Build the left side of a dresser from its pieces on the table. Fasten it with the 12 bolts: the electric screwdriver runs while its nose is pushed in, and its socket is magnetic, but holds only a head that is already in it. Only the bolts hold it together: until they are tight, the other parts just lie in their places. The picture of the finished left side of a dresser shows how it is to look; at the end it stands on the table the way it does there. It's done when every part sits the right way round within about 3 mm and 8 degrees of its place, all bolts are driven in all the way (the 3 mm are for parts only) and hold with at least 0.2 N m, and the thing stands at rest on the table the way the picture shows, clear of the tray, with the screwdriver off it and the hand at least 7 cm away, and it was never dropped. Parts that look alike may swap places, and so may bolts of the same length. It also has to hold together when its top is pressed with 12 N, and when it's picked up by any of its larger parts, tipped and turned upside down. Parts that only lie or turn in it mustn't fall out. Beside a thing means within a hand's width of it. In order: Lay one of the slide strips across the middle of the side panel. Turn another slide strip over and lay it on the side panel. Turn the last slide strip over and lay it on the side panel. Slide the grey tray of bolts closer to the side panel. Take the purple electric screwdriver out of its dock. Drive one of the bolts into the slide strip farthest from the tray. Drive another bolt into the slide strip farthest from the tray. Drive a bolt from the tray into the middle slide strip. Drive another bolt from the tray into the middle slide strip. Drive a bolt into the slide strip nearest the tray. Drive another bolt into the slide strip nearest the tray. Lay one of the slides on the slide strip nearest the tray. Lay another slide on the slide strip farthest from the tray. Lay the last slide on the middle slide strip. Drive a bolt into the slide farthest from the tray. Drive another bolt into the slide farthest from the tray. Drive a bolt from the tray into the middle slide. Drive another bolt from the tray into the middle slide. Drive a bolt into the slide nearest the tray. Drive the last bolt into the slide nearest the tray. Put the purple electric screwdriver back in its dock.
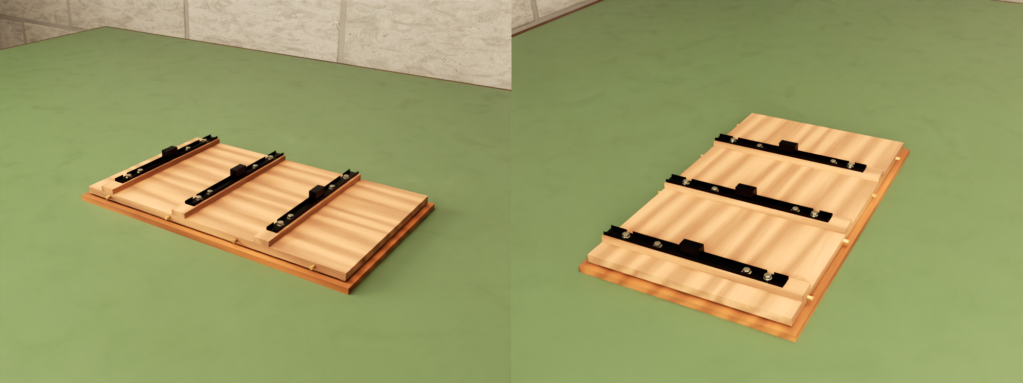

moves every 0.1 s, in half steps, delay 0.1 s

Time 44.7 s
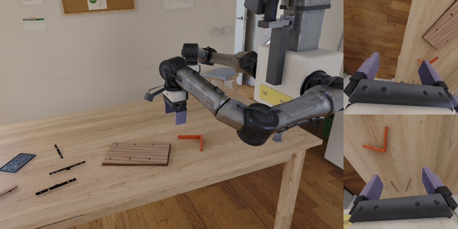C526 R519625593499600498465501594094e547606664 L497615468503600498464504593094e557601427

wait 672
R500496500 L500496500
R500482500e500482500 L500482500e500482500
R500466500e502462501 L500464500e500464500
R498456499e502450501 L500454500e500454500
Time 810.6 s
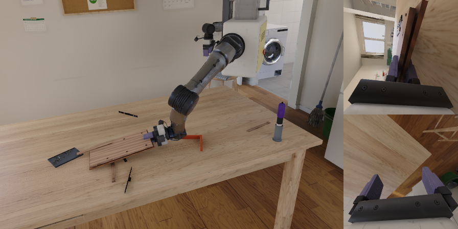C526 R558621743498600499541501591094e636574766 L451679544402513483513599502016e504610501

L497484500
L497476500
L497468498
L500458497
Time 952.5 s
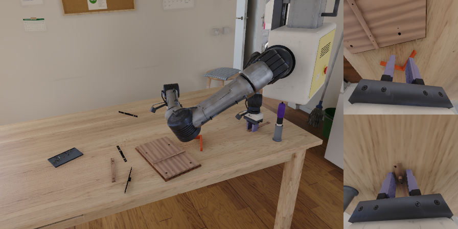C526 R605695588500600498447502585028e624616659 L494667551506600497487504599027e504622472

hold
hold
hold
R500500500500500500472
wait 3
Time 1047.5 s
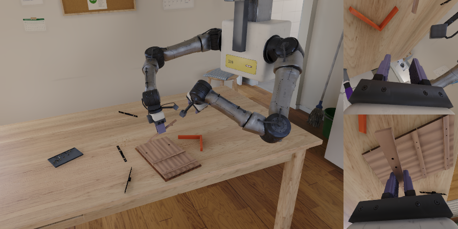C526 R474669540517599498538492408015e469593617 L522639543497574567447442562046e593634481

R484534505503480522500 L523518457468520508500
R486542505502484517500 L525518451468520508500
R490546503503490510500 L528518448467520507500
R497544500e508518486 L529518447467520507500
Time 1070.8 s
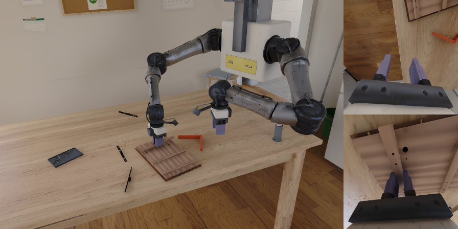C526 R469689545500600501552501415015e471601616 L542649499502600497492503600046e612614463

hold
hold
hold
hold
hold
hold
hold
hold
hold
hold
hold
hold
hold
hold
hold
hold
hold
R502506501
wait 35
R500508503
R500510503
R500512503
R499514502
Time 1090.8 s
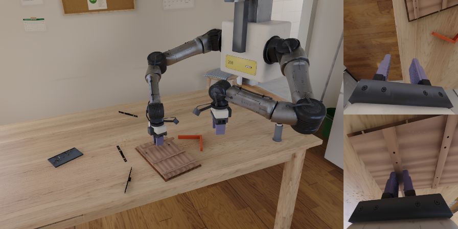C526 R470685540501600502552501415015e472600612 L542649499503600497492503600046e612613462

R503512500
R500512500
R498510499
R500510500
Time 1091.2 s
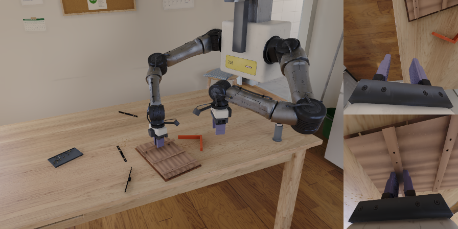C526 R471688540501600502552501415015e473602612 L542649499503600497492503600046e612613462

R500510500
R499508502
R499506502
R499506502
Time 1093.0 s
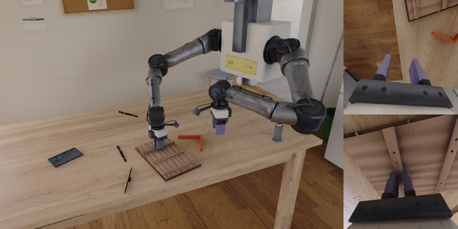C526 R471690540501600502552501415015e473603612 L542649499503600497492503600046e612613462

hold
R503500502500502500500
hold
R500500503
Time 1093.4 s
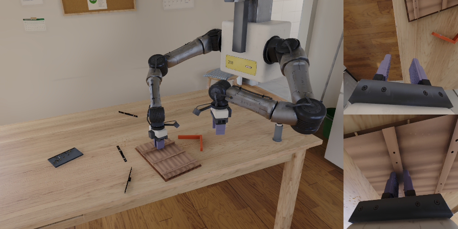C526 R471690541501600502552501415015e473603612 L542648499502600497492503600046e612613462

R499500502
R497500500500498500500
hold
R498500499
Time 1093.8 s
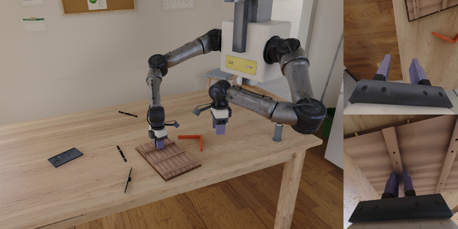C526 R471690540501600502552501415015e473603612 L542649499503600497492503600046e612613462

R501500498502502501500
hold
R500498500500500500500
hold
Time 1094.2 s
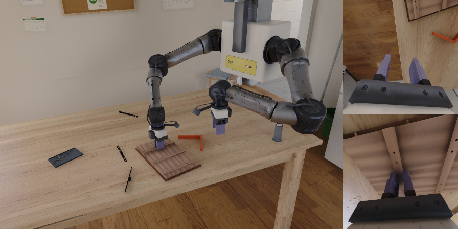C526 R471690540500600502552502414015e473603612 L542649499503600497492503600046e612613462

R500500500
hold
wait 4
R500502500
R499504502
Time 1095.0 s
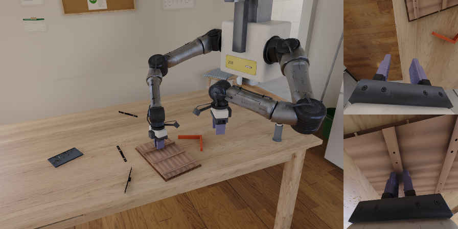C526 R471690540501600502552501415015e473603612 L542649499502600497492503600046e612613462

R499504502
R500504500
R500506500
R500506500
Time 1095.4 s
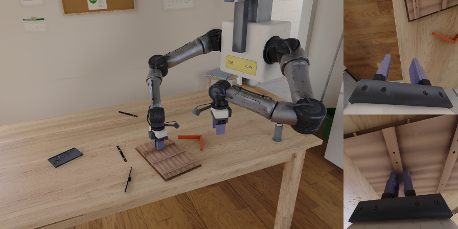C526 R471691540501600502552501415015e473604612 L542649499502600497492503600046e612613462

R500506500
R500498500
hold
hold
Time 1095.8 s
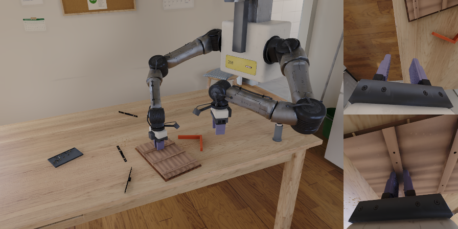C526 R471691540501600502552501415015e473604612 L542649499502600497492503600046e612613462

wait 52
R500502500
R499504502
R500504500
R500504500
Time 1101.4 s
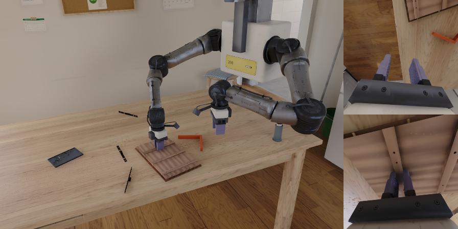C526 R471691540501600502552501414015e473604612 L542648499503600497492503600046e612613462

hold
R500506500500498500514
R500506500500498500512
hold
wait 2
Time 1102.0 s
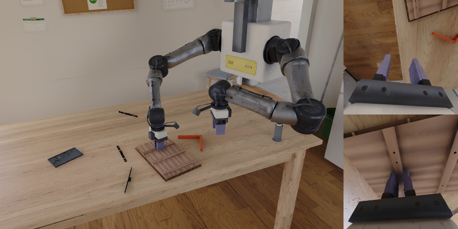C526 R470691540501600502552501415021e473604612 L542649499502600497492503600046e612613462

hold
R502504501500500500500
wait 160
R502502501 L500498500
R502496501 L500488500
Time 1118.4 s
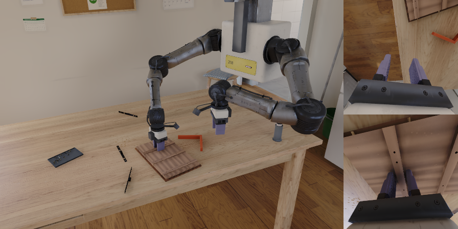C526 R470691540501600502552501415027e473604612 L542648499503600497492503600046e612613462

R502486501 L502472501500502500500
R498470499 L499448502500504500500e490468490
R497456498 L497426500499504502500e485440481
R500440497 L498406499499504502500e486416476
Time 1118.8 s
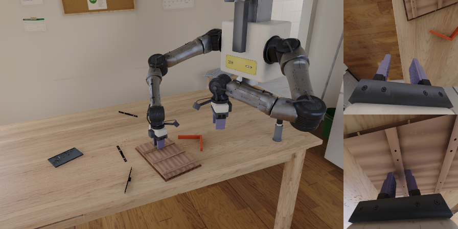C526 R470686540501600502552501415027e472601613 L542638500502600496494504600046e610606460

R501426498 L502396497e487406477
R500410500 L501392496501500498500e489398481
R500400503 L498398496501498498500e490406490
R504394505 L497410498501496498500e494414495
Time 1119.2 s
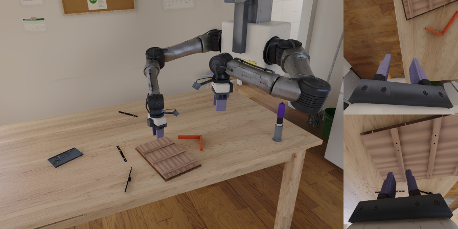C526 R471667541500600502552501415027e468590617 L542615499502600496495504600046e607585456

R503394502 L498428499
R503398502 L500452500500496500500e498458499
R502396501 L500470500
R497396500
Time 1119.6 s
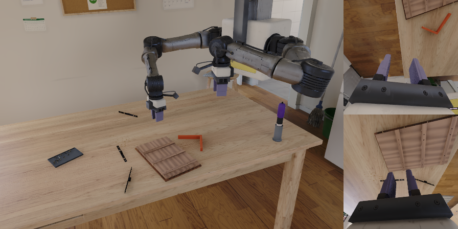C526 R471644541500600502552501415027e466576620 L542604499502600497492503600046e607575456

R496402502 L500498500
R499410502
R500422497
R501446496
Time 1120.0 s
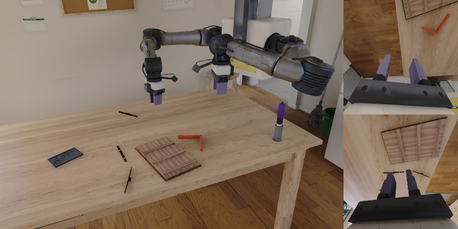C526 R471625541501600502552501415027e466567622 L542603499502600497492503600046e607575456

R501468496
R501488498
hold
hold
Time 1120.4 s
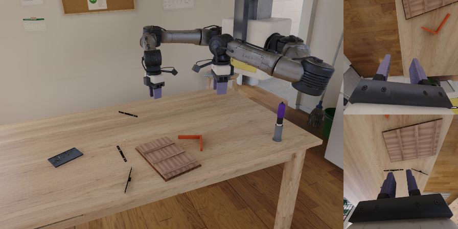C526 R471621541501600502552501415027e466565622 L542603499502600497492503600046e607575456

hold
hold
R500500500
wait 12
B500499505
B499497514
B498494525
B498491535
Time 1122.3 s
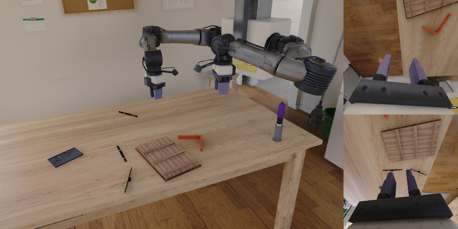C526 R473621537501600502556501417027e465565618 L546603498502600497488503599046e612575458

B497489545
B496487554
B495485562
B493483568
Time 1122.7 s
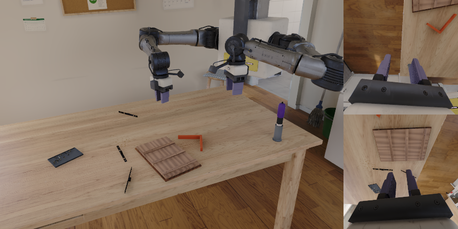C526 R483621523500600502568501427027e463565602 L561603496503600497473504596046e632575467

B491482573
B490482577
B489482580
B488482580
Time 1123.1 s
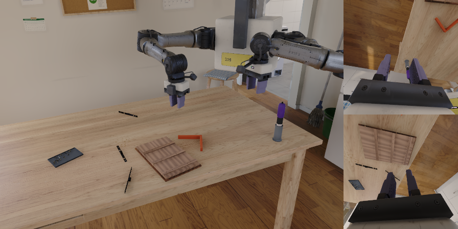C526 R502621508500600502583501444027e464565581 L584603499503600498452503588046e660575487

B487483579
B487485577
B487486573
B487488568
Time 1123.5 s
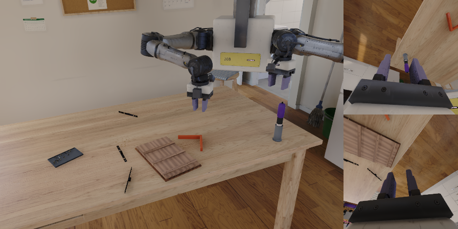C526 R526621498499600502593501465027e473565560 L608603509504600499433504574046e685575514

B487490561
B489492553
B491494545
B493496535
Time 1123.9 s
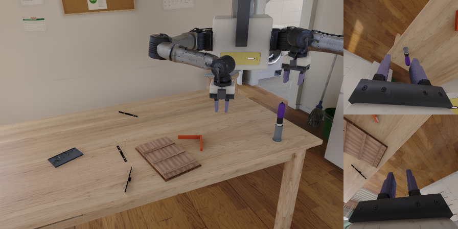C526 R545621495499600502598501480027e483565548 L625603519504600499422503562046e700575537

B495497524
B497498513
hold
hold
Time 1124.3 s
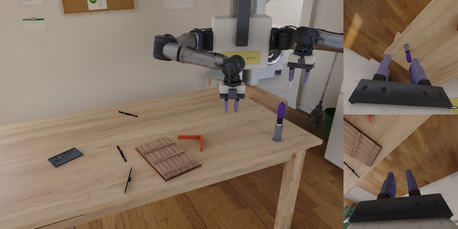C526 R551621495499600502599501485027e486565544 L629603523504600500419503558046e704575544

hold
hold
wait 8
R500504500 L500504500
R500512500 L500512500
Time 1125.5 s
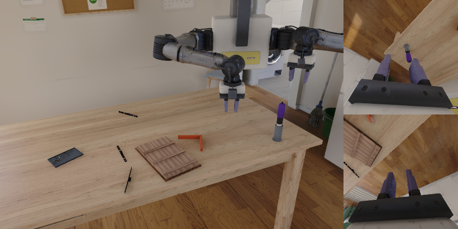C526 R551621495499600502599501485027e486565544 L629603522504600500419503559046e704575544

R500522500e500524500 L500522500e500524500
R500532500 L500534500
R499544502e500546500 L499544502e500546500
R500550500e499554502 L500550500e500554500
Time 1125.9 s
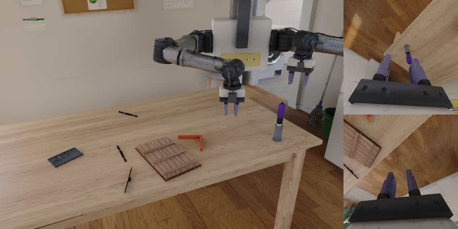C526 R551626495499600502599501485027e486571544 L629609522504600500419503559046e704581544

R500562500e502564501 L500560500e498564499
R500562500e502564501 L500562500e500566500
R500568500e500570503 L500568500e501570498
R500572500e500574503 L500572500e501572498
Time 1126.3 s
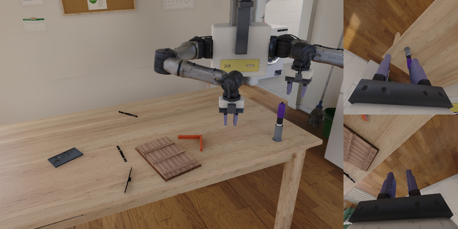C526 R551640495499600502599501485027e486586544 L629622522504600500419503558046e703596544

R500572500e502572504 L500572500e501572498
R500572500e502570504 L500570500e501572496
R500568500e502568504 L500568500e501570496
R502562501e502564504 L500564500e502564494
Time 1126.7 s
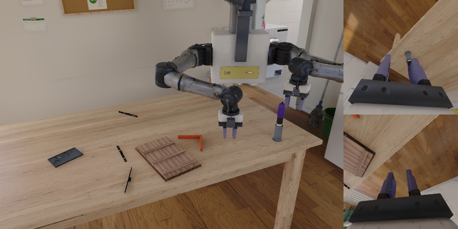C526 R551655495499600502599501485027e486601544 L629638522504600500419503558046e703611545

R500554500e502556504 L500556500e503556492
R500548500 L500548500e503548492
R500538500 L500538500e503538492
R500528500 L500528500e503528492
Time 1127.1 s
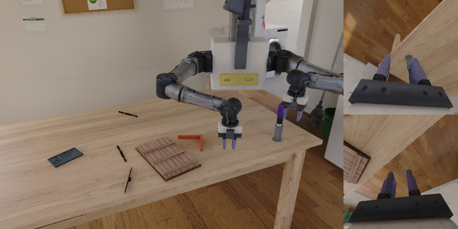C526 R551667495499600502599501485027e486612544 L629650522504600500419503559046e703622545

R500516500e503514502 L502516501
R500506500 Le502506494
Le501508493
Le500514490
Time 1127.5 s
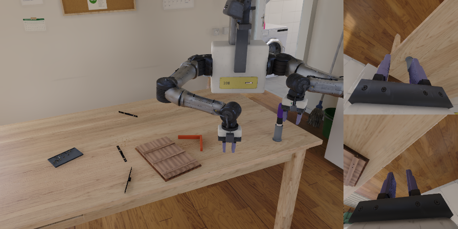C526 R551669495499600502599501485027e486614544 L629652522504600499419504558046e703623545

Le500508490
Le500508490
Le500508490
hold
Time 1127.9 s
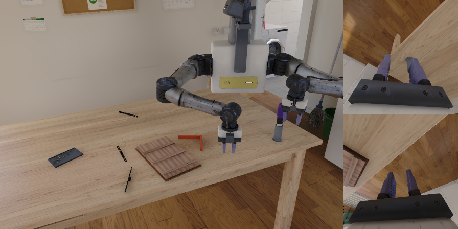C526 R551670495499600502599501485027e486614544 L629652522504600500419504558046e703623545

hold
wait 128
R497496500
R494490501
R482484504499504502473
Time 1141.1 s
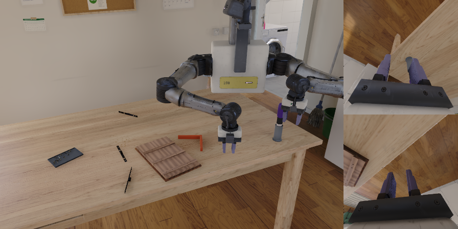C526 R551669495499600502599501485027e486613544 L629652523504600500419503558046e703623545

R464482510498508503500
R439486516498510503500
R417496522495512504500
R402502525494516505500
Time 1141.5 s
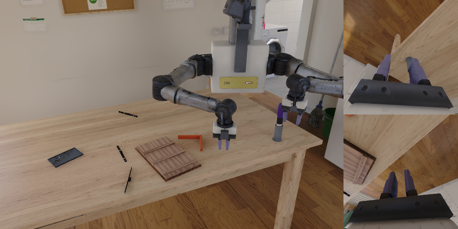C526 R541666498497600500598503479010e475612550 L629652522504600500419503558046e703623545

R398508524494518505500e427492555
R396508523495518506500
R393504523495516506500
R393504523494516505500
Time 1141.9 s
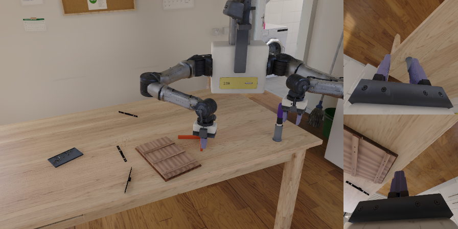C526 R519667503493600496594505467000e460611563 L629652523504600499419503558046e703623545

R395512525494518505500
R396516523494518508500 L500502500
R397516521494518508500e455498564
R397514521494516505500
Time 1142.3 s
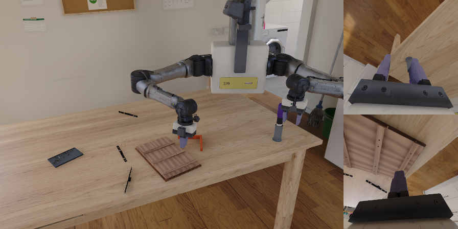C526 R496670508487599492589508454000e449611577 L629653522504600500419503558046e703623545

R395514525494516505500
R395514527495518506500
R399510528494518508500 L500498500
R401510527492518507500
